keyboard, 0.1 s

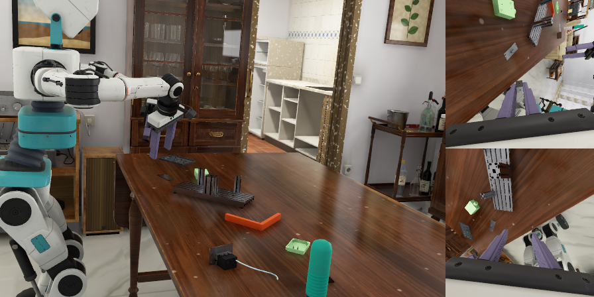R -186 355 1541, -14 89 44, -54 30 -78, 63. L -297 392 1936, 1 61 -79, 17 -78 -60, 17. Base. Camera 1292, 2 21 98, 100 -7 0

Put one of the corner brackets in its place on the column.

R> a5 r6 w23 i5 e2 j2 x5 L> d5 r8 s11 k3 q5 j4 x17
